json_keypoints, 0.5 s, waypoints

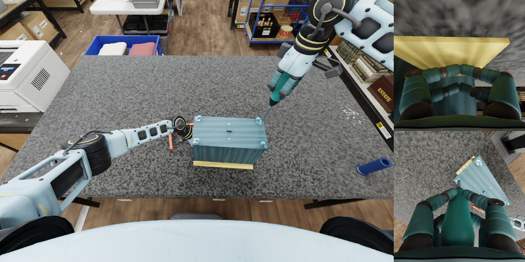R 476 -249 1119, 1 1 -100, -70 71 0, 7, tips 22 -11 128, 19 12 129, -19 6 127, -19 -9 128. L 464 -60 777, -4 -66 -75, 100 -6 0, 0, tips 19 7 108, 19 -5 107, -19 -6 108, -19 6 108. Base. Head 0 58. Camera 124 -1 1458, 53 0 -85, 0 -100 0
{"right": {"points": [474.9, -250.0, 1239.4, 485.8, -258.5, 1119.4, 466.8, -239.2, 1119.3], "thumb": [21.6, -11.0, 128.2], "index": [18.6, 12.4, 128.8], "middle": [-18.6, 6.0, 127.4], "ring": [-18.6, -8.6, 128.3]}, "left": {"points": [469.1, 19.6, 866.2, 473.9, -60.6, 776.6, 454.0, -59.4, 776.7], "thumb": [18.6, 6.7, 107.8], "index": [18.6, -5.1, 107.3], "middle": [-18.6, -6.0, 107.5], "ring": [-18.6, 5.9, 107.6]}, "base": [0.0, 0.0, 0.000], "head": [0.001, 1.013]}

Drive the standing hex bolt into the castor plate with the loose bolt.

{"right": {"points": [475.7, -249.9, 1233.0, 484.2, -255.8, 1113.0, 470.1, -241.6, 1113.0], "thumb": [18.9, 9.7, 116.9], "index": [18.6, -20.9, 106.9], "middle": [-18.6, -20.6, 107.3], "ring": [-18.6, 20.6, 107.6]}, "left": {"points": [468.8, 19.7, 866.3, 473.8, -60.6, 776.8, 453.8, -59.4, 776.8], "thumb": [18.6, 4.3, 106.3], "index": [18.6, -1.2, 104.8], "middle": [-18.6, -2.1, 105.0], "ring": [-18.6, 2.3, 104.8]}, "base": [0.0, -0.1, 0.000]}
